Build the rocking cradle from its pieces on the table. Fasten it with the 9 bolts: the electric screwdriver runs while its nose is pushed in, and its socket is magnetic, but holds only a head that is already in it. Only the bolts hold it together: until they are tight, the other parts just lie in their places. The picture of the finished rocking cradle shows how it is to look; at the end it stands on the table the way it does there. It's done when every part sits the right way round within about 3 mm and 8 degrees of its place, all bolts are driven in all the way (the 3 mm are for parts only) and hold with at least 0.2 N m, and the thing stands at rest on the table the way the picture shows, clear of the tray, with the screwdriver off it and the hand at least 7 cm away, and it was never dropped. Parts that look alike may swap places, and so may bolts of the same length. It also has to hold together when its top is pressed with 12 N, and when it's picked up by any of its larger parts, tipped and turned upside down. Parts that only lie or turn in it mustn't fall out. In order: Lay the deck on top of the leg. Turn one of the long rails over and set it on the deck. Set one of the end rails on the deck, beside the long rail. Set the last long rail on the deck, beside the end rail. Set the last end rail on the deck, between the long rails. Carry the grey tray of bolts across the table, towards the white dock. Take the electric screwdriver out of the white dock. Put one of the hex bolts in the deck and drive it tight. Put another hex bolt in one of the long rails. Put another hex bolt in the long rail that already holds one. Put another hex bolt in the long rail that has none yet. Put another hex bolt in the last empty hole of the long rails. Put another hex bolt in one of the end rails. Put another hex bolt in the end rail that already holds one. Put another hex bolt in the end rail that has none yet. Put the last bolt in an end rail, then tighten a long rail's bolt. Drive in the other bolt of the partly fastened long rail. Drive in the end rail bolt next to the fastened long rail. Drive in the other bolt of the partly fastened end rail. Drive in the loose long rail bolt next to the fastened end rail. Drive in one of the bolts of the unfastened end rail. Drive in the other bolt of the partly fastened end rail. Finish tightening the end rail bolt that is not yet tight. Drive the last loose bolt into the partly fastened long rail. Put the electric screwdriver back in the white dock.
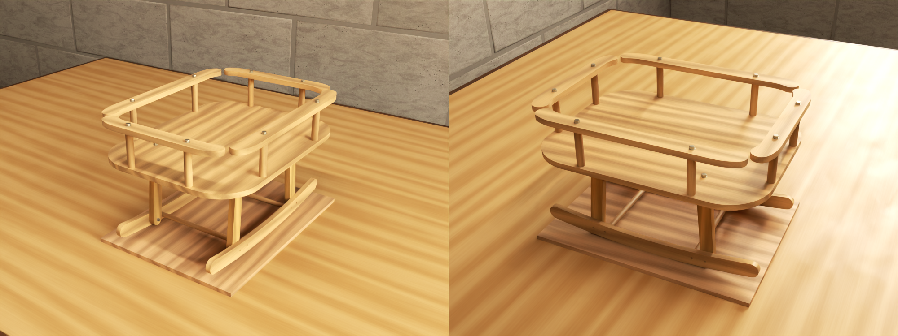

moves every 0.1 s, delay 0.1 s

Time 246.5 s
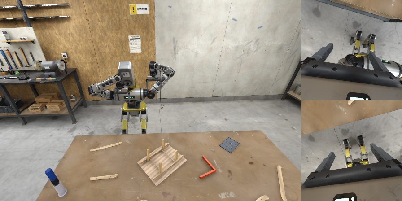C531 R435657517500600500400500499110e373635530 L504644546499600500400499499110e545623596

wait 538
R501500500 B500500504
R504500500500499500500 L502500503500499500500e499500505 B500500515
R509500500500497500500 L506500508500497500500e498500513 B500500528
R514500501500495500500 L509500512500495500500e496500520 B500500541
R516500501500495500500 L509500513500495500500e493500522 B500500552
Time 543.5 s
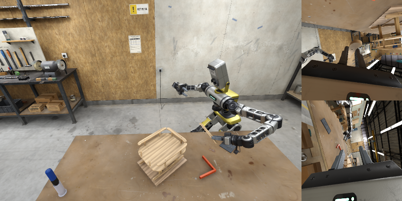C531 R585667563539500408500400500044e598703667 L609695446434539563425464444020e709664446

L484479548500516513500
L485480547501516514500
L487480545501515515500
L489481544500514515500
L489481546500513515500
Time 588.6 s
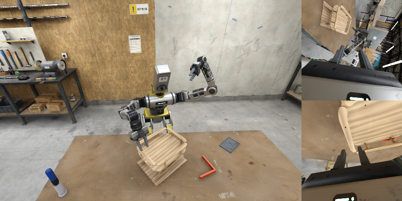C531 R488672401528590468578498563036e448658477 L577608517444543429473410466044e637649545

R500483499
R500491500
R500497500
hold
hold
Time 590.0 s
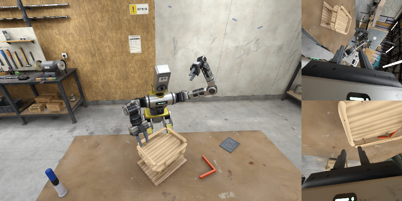C531 R489663400528590468578498563036e456651477 L577608517445543429474410466044e637649547

R518499499500497500500 L505500507500496500500 B500500529
R519499499500497500500 L505500507500497500500 B500500536
R519500499500497500500 L505500508500497500500 B500500543
R519501502499497500500e547487517 L505500508500497500500 B500500549
R517500505499497501500e533492514 L504500508500497500500 B500500555
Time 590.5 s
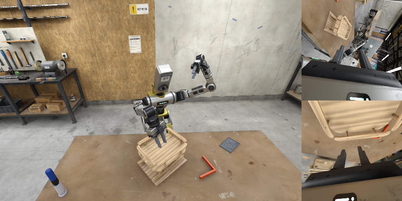C531 R520664398534590474565498576036e481647474 L585608529458543420480410462044e639649564

R516501505499497500500 L504500507500497500500 B500500560
R504508514499499501500e441527467 L502500506500498500500 B500500565
R509504507500498501500 L502500506500498500500 B500500569
R510498505498498499500e519494515 L501500505500498500500 B500500573
R487512528497500502500e441534462 L501500506500498500500 B500500576
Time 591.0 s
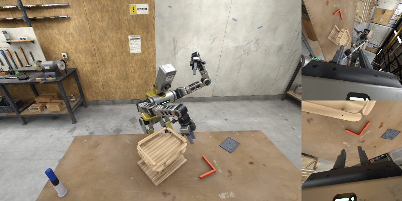C531 R567665408539591484541499591036e508649469 L594608551483543411492410458044e636648596

R505506510500499502500 L502500506500498500500 B500500579
R504504502500499500500e518492521 L498499502 B500500580
R433544501504518505500e419560435 L500501503500499500500 B500500581
R500503509497500501500e496526482 B500500582
R506497503498497499500e516479536 L498499498 B500500582
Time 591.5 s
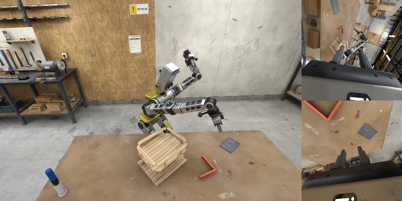C531 R615666434542591497511498599036e539650471 L597608578513543410506410458044e622648632

B500500581
R428557487498516514500e456589417 L500500502 B500500579
R493507498498501502500e494530461 B500500576
R499502495499499499500e500489518 L500500493501501500500 B500500573
R467515499496502501500e476536441 L502500498500501500500 B500500570
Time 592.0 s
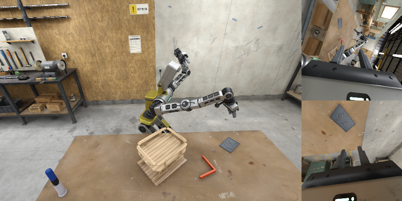C531 R652665470542591508480500598036e569652482 L589608601540543419519410462044e598648662

R495495494500502500500 L502499500499501500500 B500500565
R500498486502502500500e498475534 L501499493500502500500 B500500560
R487502489500502500500e491513461 L504501495500502500500 B500500555
R497495489500502500500e498500489 L504501497500502500500 B500500549
R496501480501503500500 L504499492501503500500 B500500543
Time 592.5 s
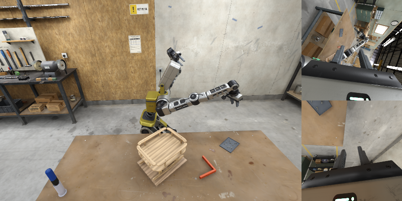C531 R672664505538590519457500590036e587648500 L581608617556543429527409467044e575648678

R499497486501502499500e496488518 L505500494500503500500 B500500537
R500499483501503500500e496489515 L505500494500503500500 B500500530
R496496482500503500500e498502479 L505500495500503500500e502501500 B500500522
R495499478500504500500 L506500492500503500500 B500500514
R494503480500504501500 L507500492500503500500 B500500507
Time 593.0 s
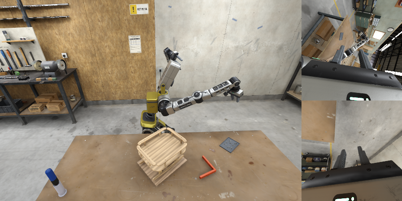C531 R678663517537590523450499586036e595648505 L577608622562543434529410469044e562649684

R494500483500503500500 L506500494500503500500
R495500485500502500500 L504500494500503500500
R497500489 L503500496
R498500496500501500500 L502500499
R499500498
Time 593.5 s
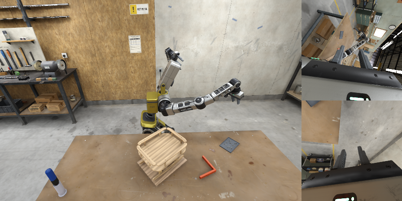C531 R676663510537590521453499588036e595651493 L579608619559543432528410467044e563649683

L500500499
R500500500
hold
hold
hold
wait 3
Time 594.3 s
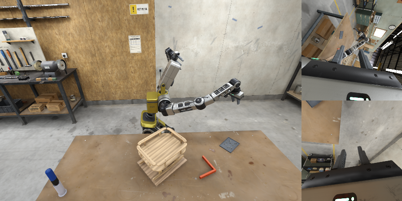C531 R676663509537590521454499589036e594652492 L579608619559543432528410467044e563649683

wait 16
R499501498500501500500
R497503495501504501500
R495506489503509503504
R491510484506515505500
R487515479507521506508
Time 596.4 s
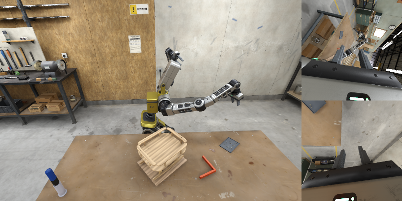C531 R674665506537591520463495593040e594653488 L579608619559543432528410467044e563649683

R484519475508525508500
R483522474509528509511
R483522475509529510500
R483522476509528510512
R483521478509528510500
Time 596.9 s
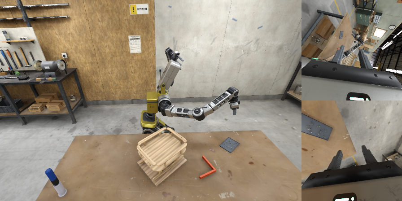C531 R665676493532593518515477596071e588663472 L579608619559543432528410467044e563649683

R484521479508528511511
R486521480507528512500
R488520482507529512511
R489520482506529512500
R491519482505528512511
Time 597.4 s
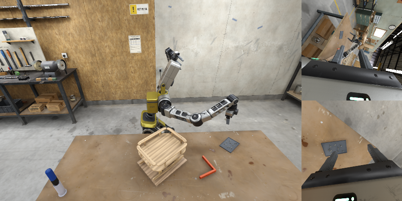C531 R657688482522596517567473569093e583669463 L579608619559543432528410467044e563649683

R494519483504528512500
R496519484503529512506
R498519484502529511500
R500519485501529510500
R501518487499530509500
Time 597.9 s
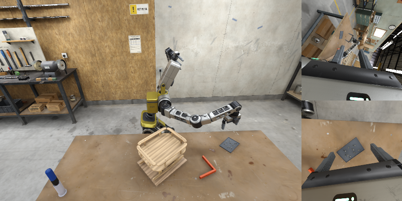C531 R654698472509598515597487520110e582672462 L579608619559543432528410467044e563649683

R502518487498530508500
R502518486498530507500
R503518487497530506500
R504518487496531505500
R505518487495530504500
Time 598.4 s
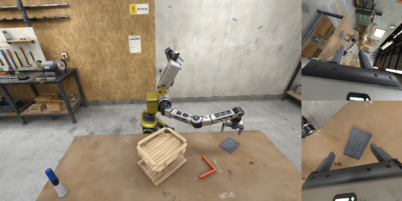C531 R655708465502600509593501463110e584674464 L579608619559543432528410467044e563649683

R504518488495529503500
R503519491496526501500
R501520493497520501500
R500521496498514501500
R501521499498508500500
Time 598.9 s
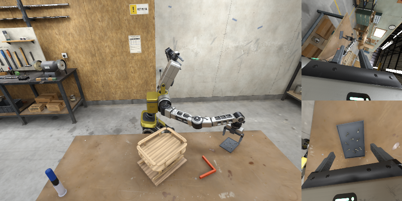C531 R656719460500600501565501424110e586678465 L579608619559543432528410467044e563649683

R501518499499503500500
R501512499
R501508500
hold
hold
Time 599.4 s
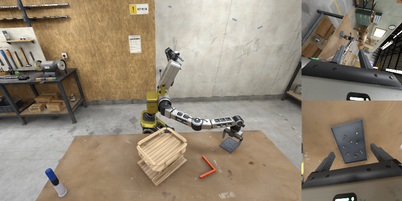C531 R657727459500600500562500421110e586682465 L579608619559543432528410467044e563649683

hold
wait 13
R500502500
R501505500
R501509499
R501512499
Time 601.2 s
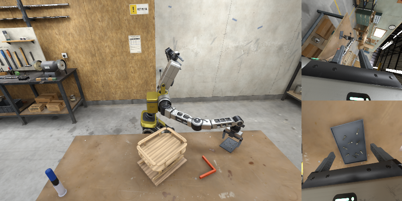C531 R657728459500600500562500421110e586682465 L579608619559543432528410467044e563649683

R501512499
R500510500
R500508501
R500506500
hold
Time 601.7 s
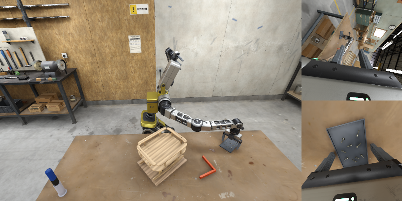C531 R657733459500600500562500421110e586684465 L579608619559543432528410467044e563649683

hold
R500500500500500500460
R500500500500500500460
R500500499500500500460
R500500499500500500490
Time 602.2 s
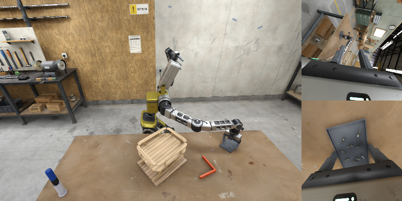C531 R657734459499600500562500421095e586685465 L579608619559543432528410467044e563649683

R500500499500500500490
R500500499500500500490
hold
hold
hold
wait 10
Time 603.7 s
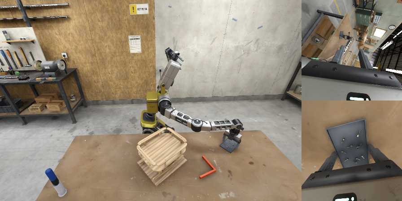C531 R657734459500600500562500421096e585685465 L579608619559543432528410467044e563649683

hold
hold
hold
hold
hold
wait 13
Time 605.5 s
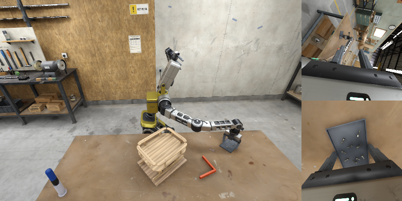C531 R657734459500600500562500422096e585685465 L579608619559543432528410467044e563649683

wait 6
R500499499
R500497499
R500493499
R500487499
R501480501500500499500
R501474502
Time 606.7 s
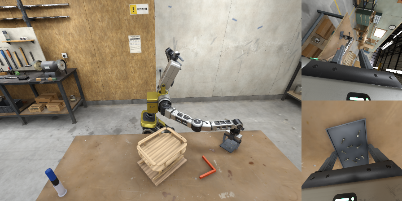C531 R657733458499600500562501421096e586684465 L580608619559543432528410467044e563649683

R500475502
R500479501
R499484500
R499487500
R500491501
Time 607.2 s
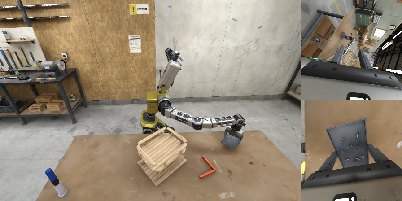C531 R657723459500600500562500421096e586680466 L579608619559543432528410467044e563649683

R500494501
hold
hold
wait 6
R500495501 L499499501
R500492501 L499496501
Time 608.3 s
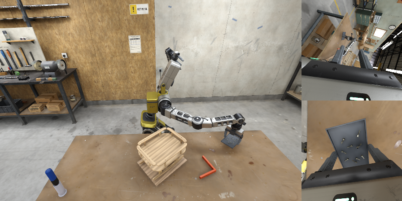C531 R657721459500600500562500421096e586679466 L579608619559543432528410467044e563649683

R500488501e500490500 L499491500e500491500
R499483500e499484499 L499486500e500485501
R499479500e499480499 L499483501e500482502
R499476500e500477500 L500479501e500479501
R500472500e500473500 L499475500e500475500
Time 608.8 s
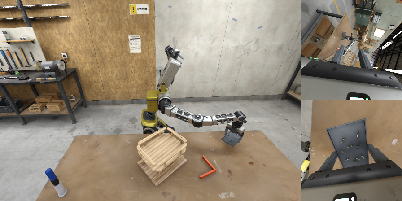C531 R657715459500600500562500421096e586673466 L579602619559543432528410467044e563643683

R500468500e500470500 L499472500e500472500
R499465500e500468500 L499469501e500469501
R500463501e500465500 L499467501e501466502
R500461500e500463500 L499465501e501463504
R500460501e500463499 L499464501e502461506
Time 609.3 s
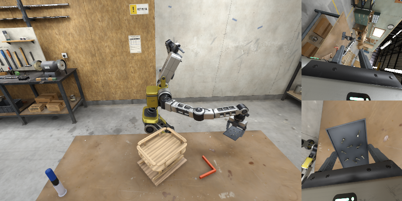C531 R657699459500600500562500421096e586656466 L579585619559543432528410467044e562627682

R499460501e500463498 L499463500e504459507
R499460500e500463498 L499463500e506458510
R500461500e501463497 L499465501e507458513
R500463501e501464496 L499466501e508459515
R500465501e501466495 L499468501e510459518
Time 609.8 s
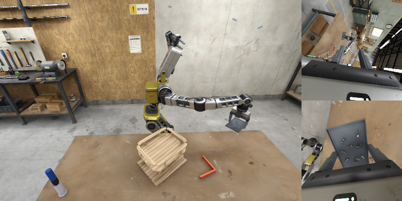C531 R657678459500600500562500421096e586636467 L579565619559543432528410467044e560609679

R500467500e502469494 L499471500e511461520
R501470500e502472493 L499474500e512463522
R501474501e502475493 L499477500e513466522
R500479500e502479492 L499481501e513469523
R500483500e502484492 L500486501e513474523
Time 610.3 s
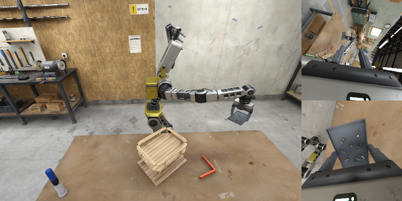C531 R657663459501600500562499421096e586621468 L579550619559543432528410468044e559594678

R500487500e502488493 L499490501e512479522
R500492501e501493494 L499495501e511485520
Re501497495 Le509490517
Le507493513
Re500500498 Le505495509
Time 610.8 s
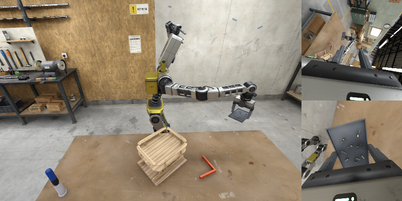C531 R657658459500600500562500422096e586616467 L580545619559543432528410467044e561588681

hold
hold
hold
hold
hold
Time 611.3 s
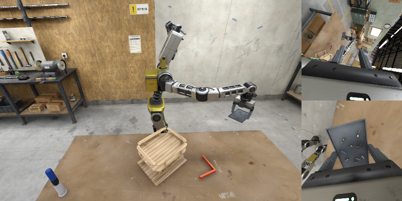C531 R657659459500600500562500421096e586617466 L580545619559543432528410467044e562587683

hold
B497500500
B489500500
B479500500
B470500500
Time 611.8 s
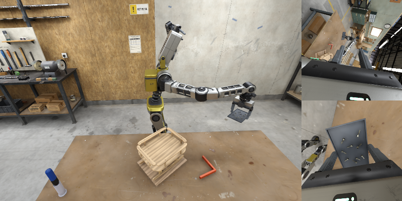C531 R655659459500600500562500421096e584616466 L577545619559543432528410467044e561587683

B463500500
B456500501
B449500501
B443500500
B438500500
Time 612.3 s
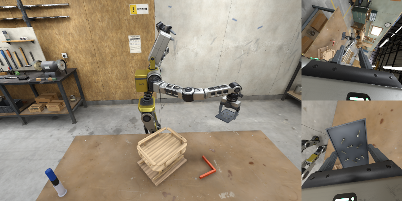C531 R631659459500600500562500422096e563616466 L553545619559543432528410467044e539587683

B435500500
B433500501
R500496501 B432500501
B433500501
R499496500 B434500500
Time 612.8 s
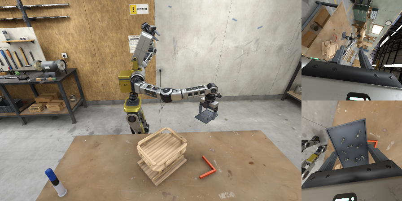C531 R594659459500600500562500422096e527616466 L515545618559543432528410467044e502587682

B437500500
B440500500
B445500501
B451500501
B459500500
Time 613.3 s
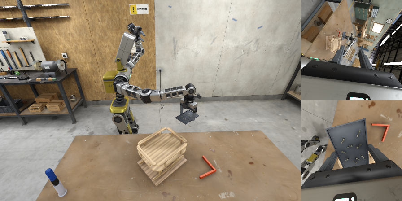C531 R560658458500600500562500422096e492616465 L482545618560543432528410468044e467587682

B466500500
B474500500
B483500500
B492500500
R500498500 L502500500 B499500496
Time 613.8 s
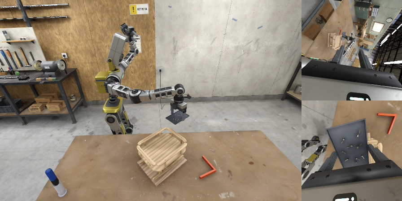C531 R545658458500600500562500422096e475616465 L466545618560543432528410468044e450587682

R497497495500501500500 L503500498500501500500 B501500488
R490497487500503500500 L504500495500503500500 B500500477
R484496481500504500500 L504500491500504500500 B499500466
R480497478500505500500 L505499489500504500500 B499500455
R480497479500505500500 L506500490500504500500 B500500447
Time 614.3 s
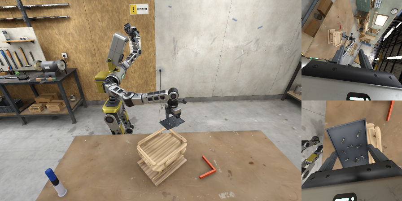C531 R531658441500600500552500414096e464617456 L473545609550543425524410464044e459587677

R480497482500504500500 L506500490500504500500 B500500439
R482496486500503500500 L504500491500504500500 B500500433
R483496489500503500500 L502500493500504500500 B500500428
R486496493500503500500 L501500495 B500500425
R489497495 L501500496499502500500 B500500424
